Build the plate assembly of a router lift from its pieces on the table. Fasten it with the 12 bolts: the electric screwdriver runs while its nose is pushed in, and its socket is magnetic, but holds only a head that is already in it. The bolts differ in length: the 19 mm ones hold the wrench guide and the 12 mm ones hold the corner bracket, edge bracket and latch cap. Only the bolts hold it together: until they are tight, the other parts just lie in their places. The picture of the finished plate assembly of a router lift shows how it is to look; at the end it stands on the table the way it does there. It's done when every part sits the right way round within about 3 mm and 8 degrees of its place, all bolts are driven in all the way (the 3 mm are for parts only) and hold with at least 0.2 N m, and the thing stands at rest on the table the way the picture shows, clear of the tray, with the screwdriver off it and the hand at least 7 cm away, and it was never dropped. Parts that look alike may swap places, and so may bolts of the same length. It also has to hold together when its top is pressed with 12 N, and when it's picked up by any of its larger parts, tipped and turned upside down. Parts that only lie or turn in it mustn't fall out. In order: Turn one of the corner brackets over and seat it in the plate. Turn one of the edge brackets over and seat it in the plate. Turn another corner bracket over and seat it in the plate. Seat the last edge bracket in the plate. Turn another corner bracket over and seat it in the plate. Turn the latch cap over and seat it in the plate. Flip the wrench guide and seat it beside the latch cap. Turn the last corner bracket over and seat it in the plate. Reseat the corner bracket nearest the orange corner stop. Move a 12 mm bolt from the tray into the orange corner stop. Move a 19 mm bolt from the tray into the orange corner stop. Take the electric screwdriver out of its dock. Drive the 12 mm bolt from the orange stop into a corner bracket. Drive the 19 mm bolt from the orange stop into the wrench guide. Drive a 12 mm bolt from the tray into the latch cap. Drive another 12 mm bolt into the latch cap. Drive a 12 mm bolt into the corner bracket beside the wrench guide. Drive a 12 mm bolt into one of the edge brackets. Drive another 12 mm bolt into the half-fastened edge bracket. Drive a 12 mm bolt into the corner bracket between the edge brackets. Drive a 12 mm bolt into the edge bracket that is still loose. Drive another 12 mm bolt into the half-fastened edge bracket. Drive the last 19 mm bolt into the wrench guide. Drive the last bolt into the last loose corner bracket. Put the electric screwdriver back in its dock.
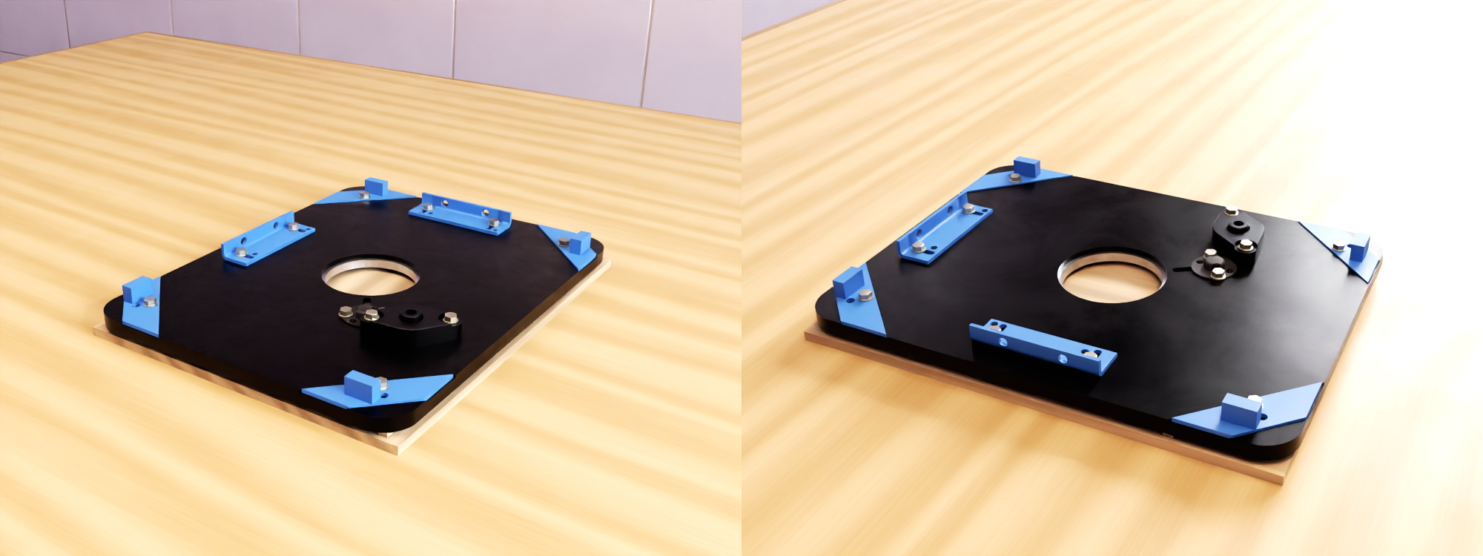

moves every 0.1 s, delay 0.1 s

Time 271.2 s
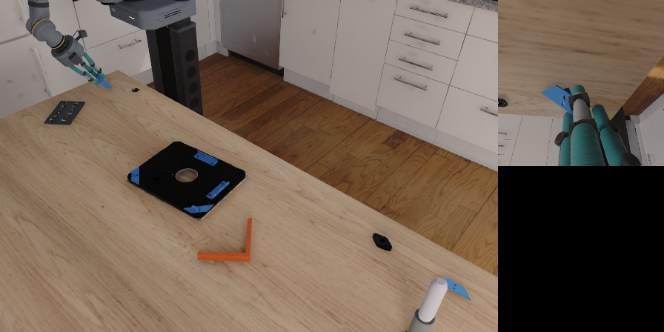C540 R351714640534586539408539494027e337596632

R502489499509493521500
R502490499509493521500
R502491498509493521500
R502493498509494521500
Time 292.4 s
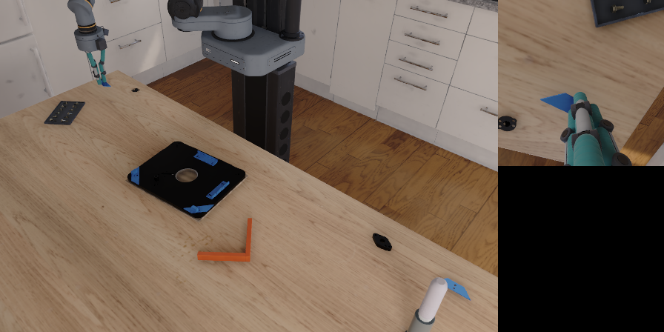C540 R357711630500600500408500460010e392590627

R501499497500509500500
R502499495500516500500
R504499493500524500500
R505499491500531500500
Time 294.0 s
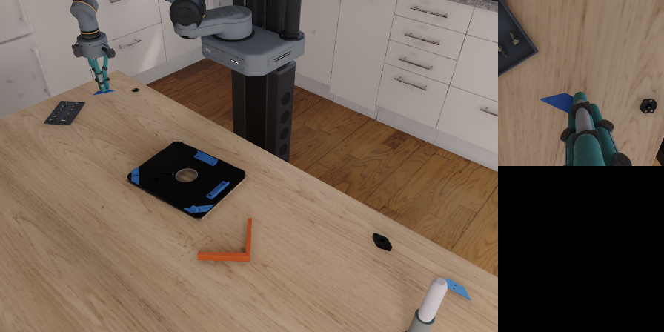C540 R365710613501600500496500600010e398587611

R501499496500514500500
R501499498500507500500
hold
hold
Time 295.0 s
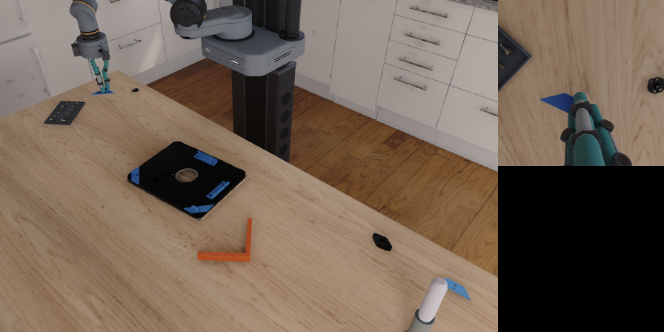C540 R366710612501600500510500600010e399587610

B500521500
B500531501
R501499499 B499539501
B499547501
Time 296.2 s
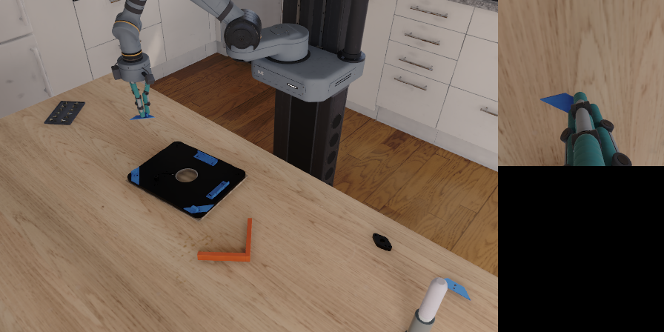C540 R416709566501600500509500600010e449587564

B500563501
B500558501
B500552501
B500545501
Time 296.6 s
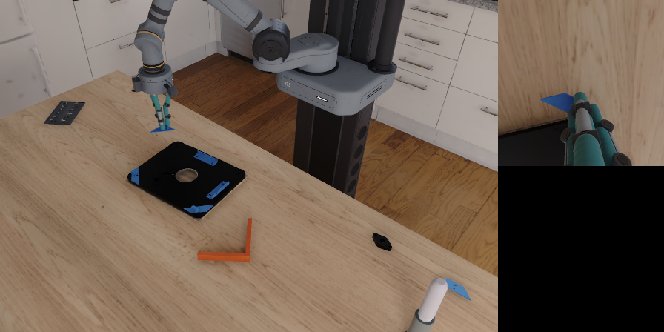C540 R433709550501600500509500600010e464587550

B500537500
B500529500
B500519500
B500510500
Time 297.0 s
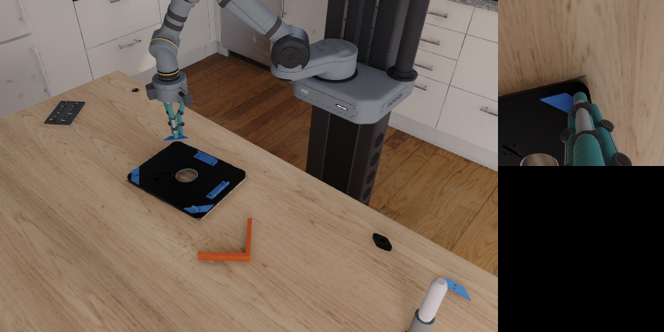C540 R445709539501600500509500600010e478587537

hold
hold
hold
hold
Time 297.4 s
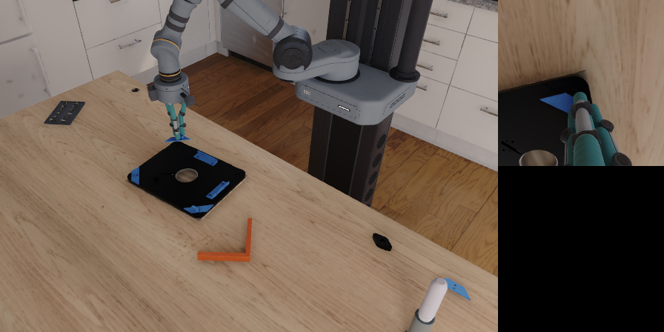C540 R445709539501600500509500600010e478587537

hold
hold
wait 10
R500501500
R499503501501500500500
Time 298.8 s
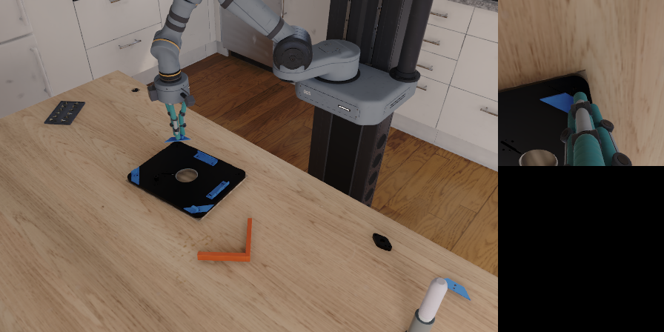C540 R445709539501600500509500600010e478587537

R498505502502500500500
R498505502
R499505502502501500500
R498505503502501501500
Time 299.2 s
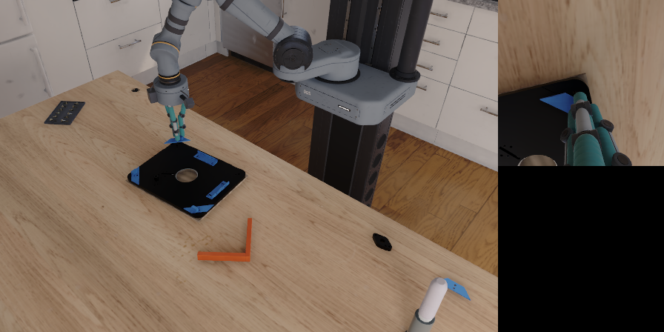C540 R444711540501600502509498600010e477589536

R498505502502500501500
R499505502502500500500
R498505501502500500500
R498505501502500501500
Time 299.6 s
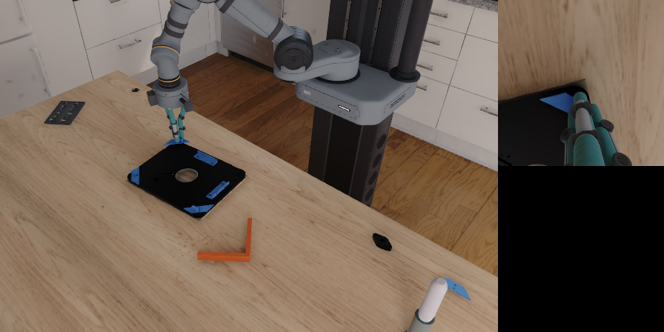C540 R444714541501600505510495599010e475591535

R499505500503500501500
R501504499505500501500
R501503499
R501503499
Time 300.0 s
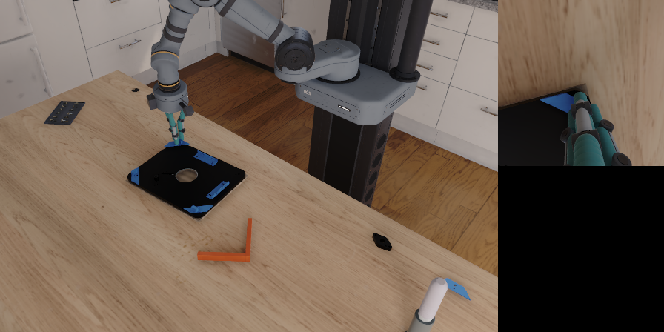C540 R443716540499600510509490599010e475592532

hold
R500501500
R500501499
R500502499
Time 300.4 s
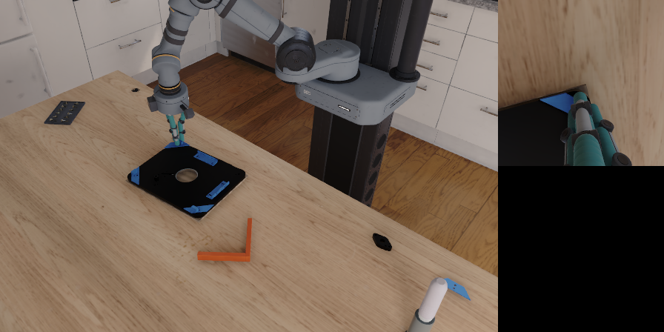C540 R443717540499599510510490599010e475593532

hold
hold
R500500500
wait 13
R500501499500501500500
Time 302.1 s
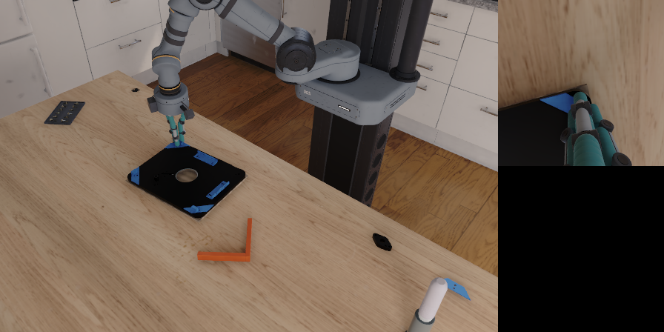C540 R443717540499599510510490599010e475593532

R501501498
R501501497
R500502497
R500502498498500499500
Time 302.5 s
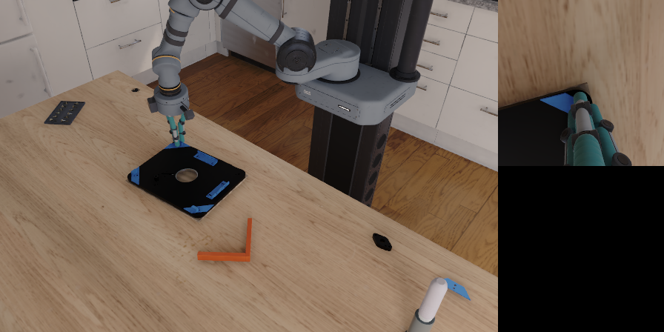C540 R443717540499599510510490599010e475593532

R500502498495500499500
R500502499494500499500
R500502499494500499500
R500502499495500499500
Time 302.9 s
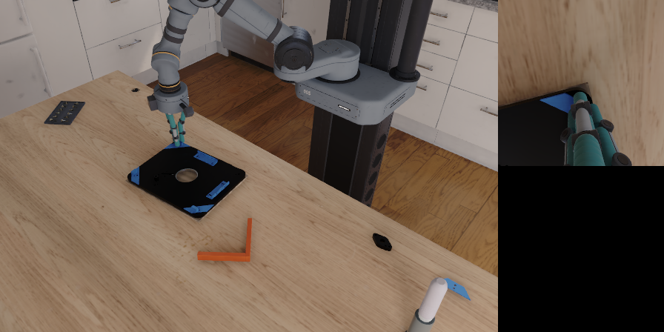C540 R443717540500600502510498599010e474593537

R500501499496500499500
hold
R500501499
hold
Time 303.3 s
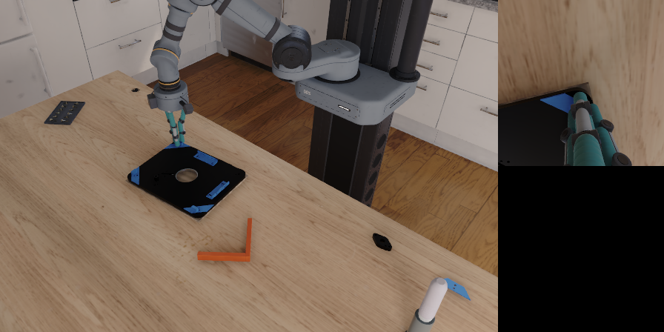C540 R443717540501600499510501599010e473593539

R500501500501500500500
hold
hold
hold
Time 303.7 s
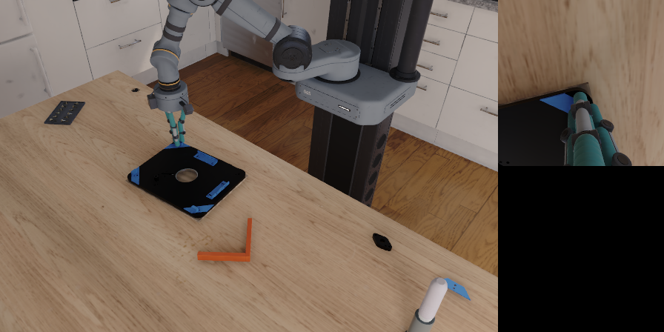C540 R443717540501600500510500599010e473593538

hold
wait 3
R500501500500500500514
hold
hold
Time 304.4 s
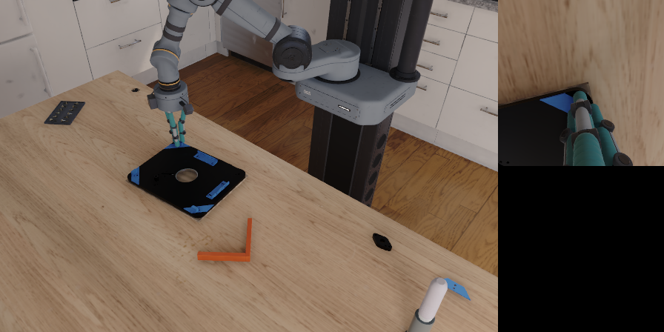C540 R443718540501600500510500599020e473593538

hold
hold
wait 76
R500499500
R500497500
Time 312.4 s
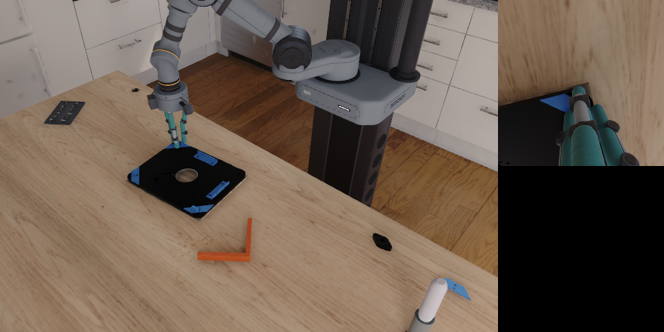C540 R443718540501600500510500599024e473593538

R500493500
R500489501500499500500
R500487506500494500500
R499487514500487500500
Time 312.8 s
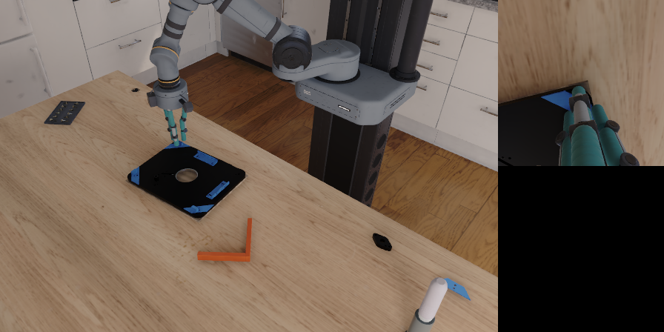C540 R443715540501600500510500600024e474591538

R497488523500478500525
R496490532500469500500
R495494539500463500500
R495497544499459500500
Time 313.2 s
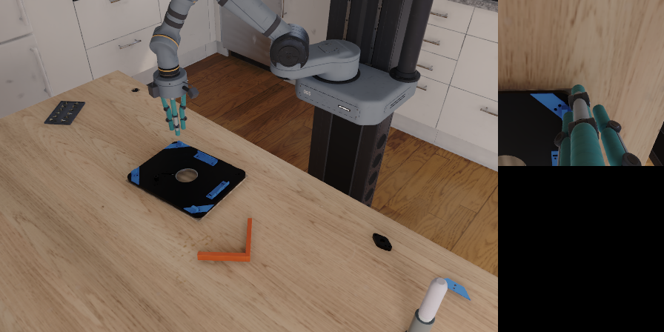C540 R442710550501600500478500598032e476588545

R494499546499457500500
R493501546500456500500
R493504546500455500500
R493507546500456501500
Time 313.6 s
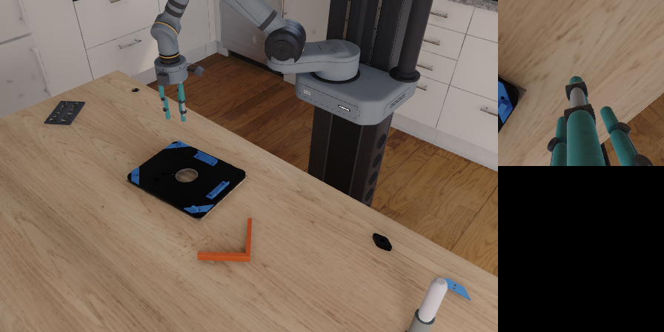C540 R440709571501600500420501560049e474589564

R494509544500459501500
R495511536500464501500
R496510528500471500500
R497507519501480500500
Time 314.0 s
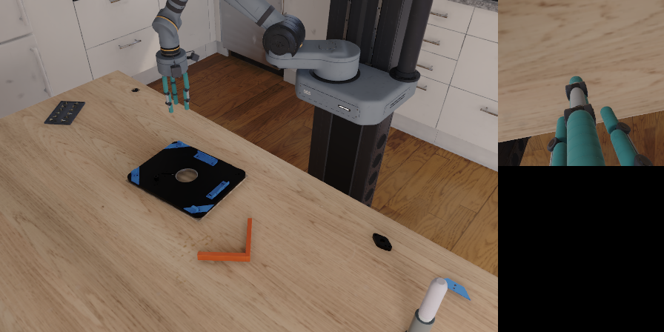C540 R437713588501600500400501506049e472594577

R498504511501489501500
R498501504500495501500
hold
hold
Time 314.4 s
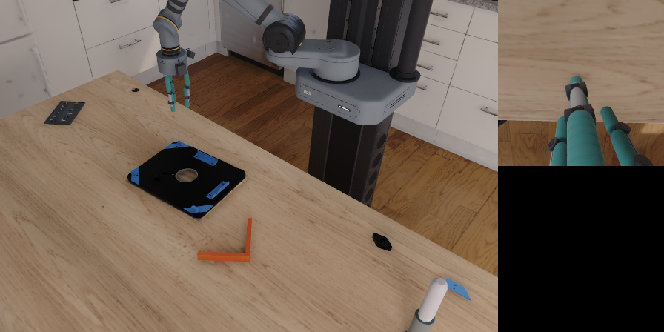C540 R437715592500600500400500491049e471595579

hold
hold
B500497500
B500488500
B500475500
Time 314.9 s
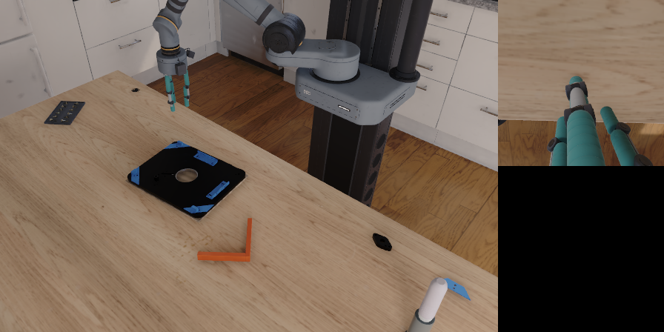C540 R436714593500600500400500491049e471595579

B500462500
B500451499
B500443499
B500439499
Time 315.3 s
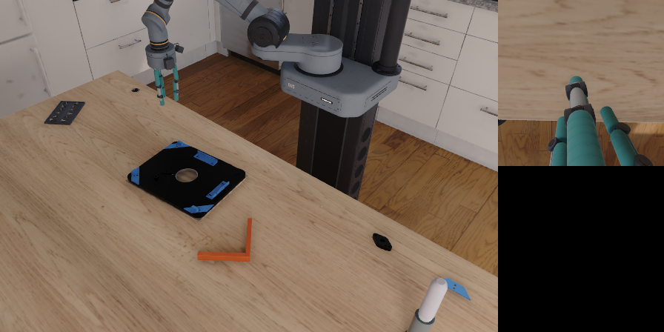C540 R423714605500600500400500491049e460595589

B500437500
B500438500
B500442499
B500449499
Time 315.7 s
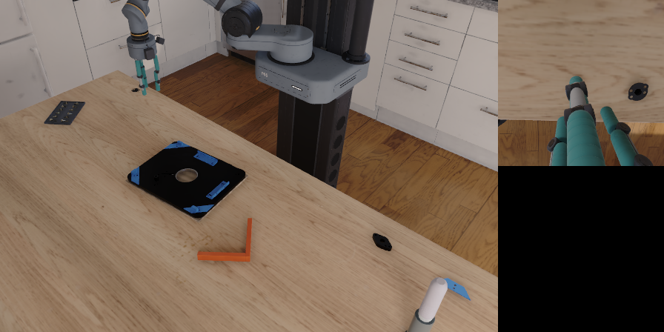C540 R401715626500600500400500491049e436595612

B500458500
B500470500
B500483500
hold
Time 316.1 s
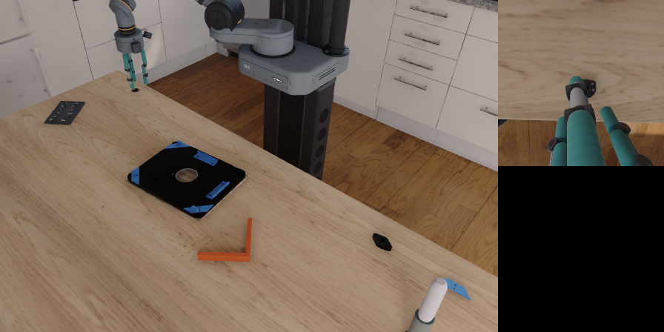C540 R390715635501600500400501491049e425595622

hold
hold
hold
hold
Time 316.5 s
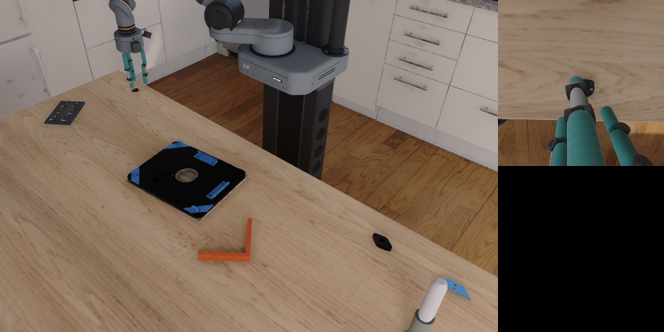C540 R391715635500600500400500491049e426595621

hold
hold
hold
hold
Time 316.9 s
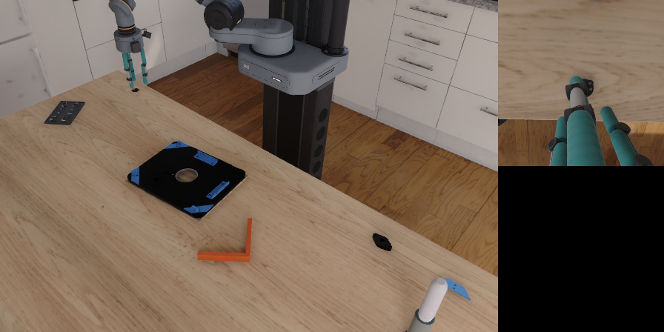C540 R391715635500600500400500491049e426595621

hold
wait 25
R500503499500501500500
R501506498
R501509498500502500500
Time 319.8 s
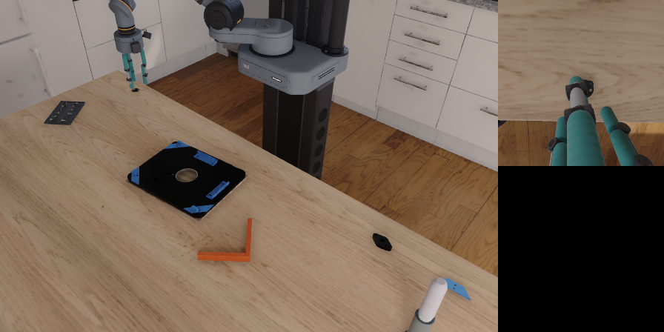C540 R391716634500600500400500492049e425596621

R501511498500503500500
R501511498
R501510498500501500500
R501508499
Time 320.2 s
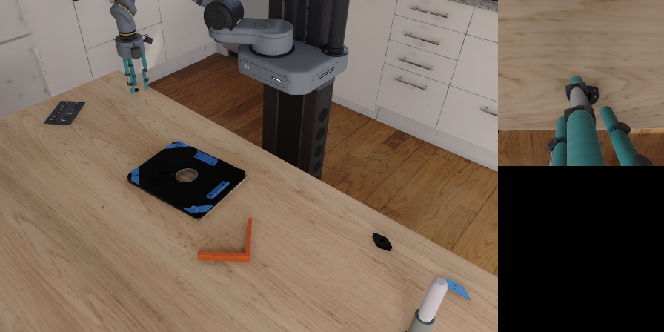C540 R391720634501600500400501495049e423599622

R501505500
R500503500
hold
hold
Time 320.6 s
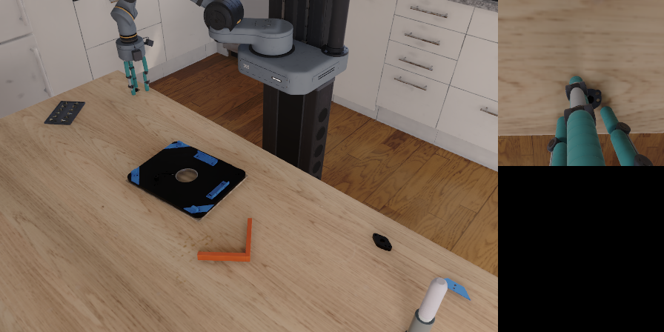C540 R392722634500600500400500495049e423600622

R500499500500500500483
hold
hold
hold
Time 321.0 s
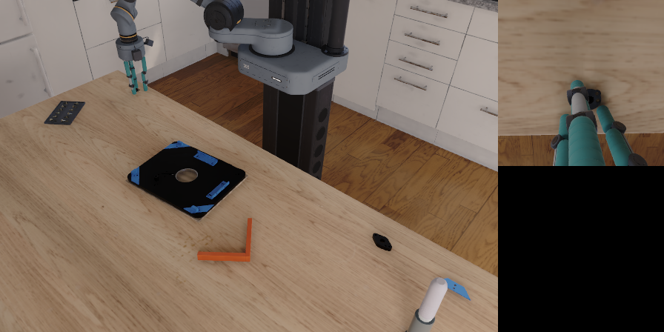C540 R392722634500600500400500495035e423600622

hold
R500499500
R500497500
R500496500
R500496500
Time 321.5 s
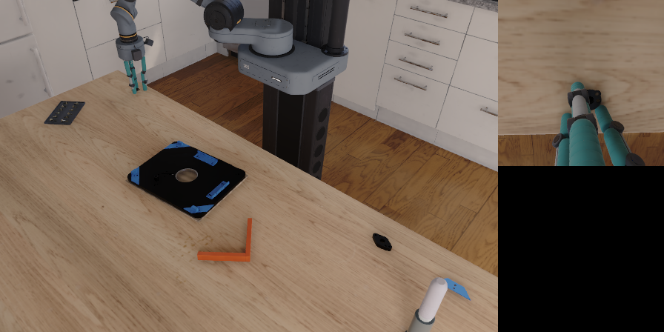C540 R391721634500600500400500495034e423599622

R501497500
hold
R500500500
hold
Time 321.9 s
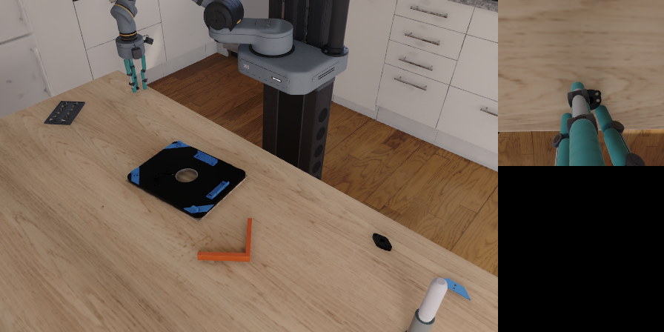C540 R392720634500600500400500495034e424598621

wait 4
R500499500501499501500
R499498499504495501500
R498497499508489501500
R497495497515482501500
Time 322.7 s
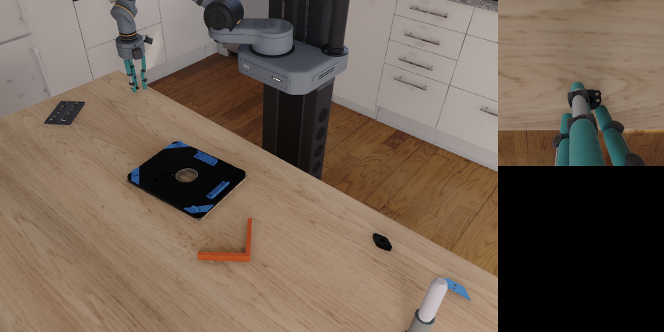C540 R391720633499600504401500490034e424598620

R496493496519477501500
R495493494520475500500
R496494495521476499500e502504453
R495495496523476496500
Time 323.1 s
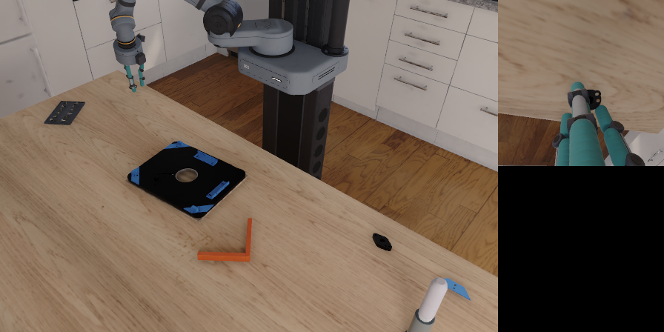C540 R390717632492595531411508454034e424596601

R494495495526474494500
R492495495528474492500
R492495494529475490500
R491496494529477488500
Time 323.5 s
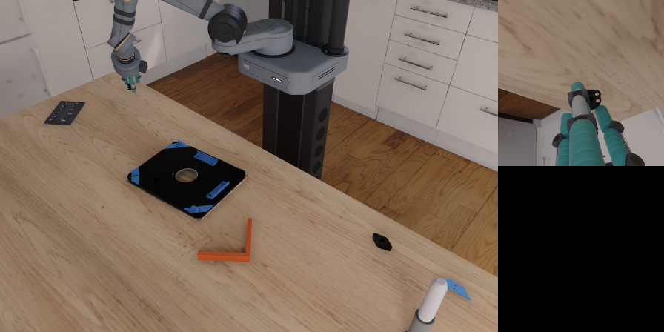C540 R387715629485578560437539433034e422603582

R491498493529478486500
R492500493530480484500
R493501492530483483500
R493501491530485482500
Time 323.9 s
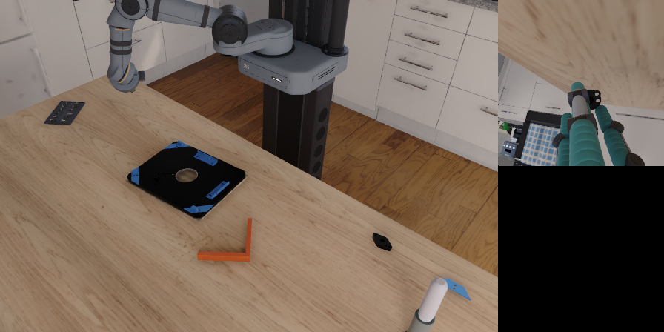C540 R384715627479556580465572440034e418615571

R494502491530487481500
R495504492527490482500
R496505494522493484500
R497505496514496489500
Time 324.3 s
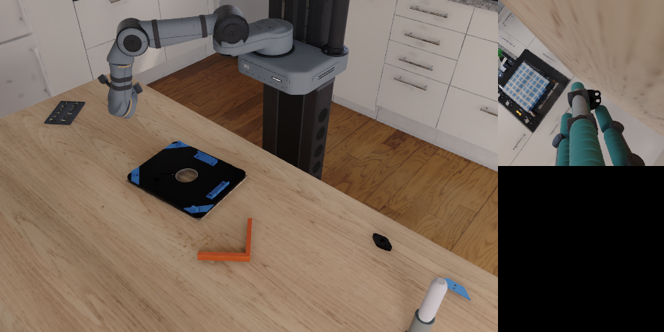C540 R380716623476524594500597475034e417642558

R499506497506498495500
R500506497499499497500
R501505496494499498500
R502503496491500498500
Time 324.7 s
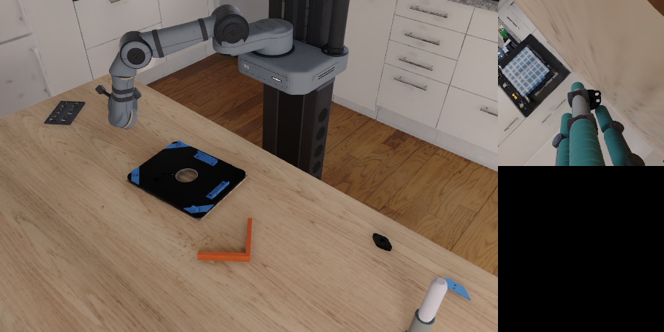C540 R380718621475524594506597476034e417644557

R502504495490500498500
R502505495490500497500
R501505496491500497500
R500504499493500497500
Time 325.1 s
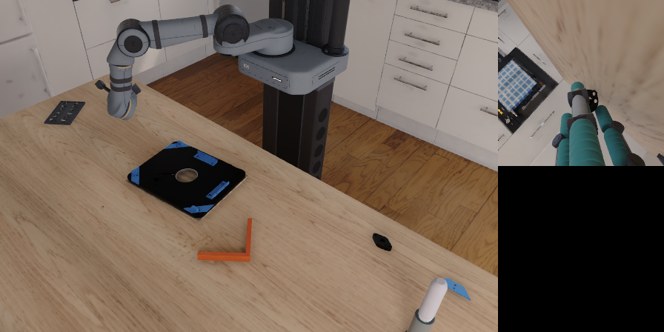C540 R381719619476537590509593464034e416635558

R500503500495500498517
hold
hold
R500500500499500500500
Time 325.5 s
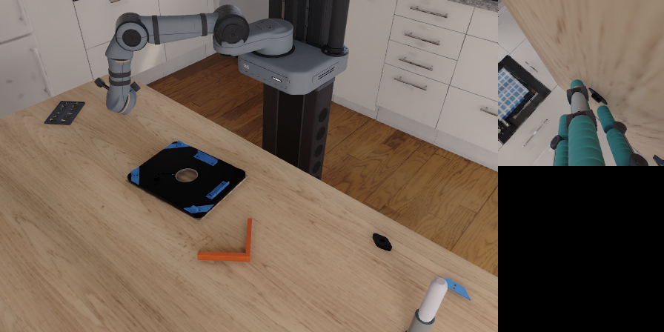C540 R381720619476541588511591460047e416633559

hold
hold
hold
hold
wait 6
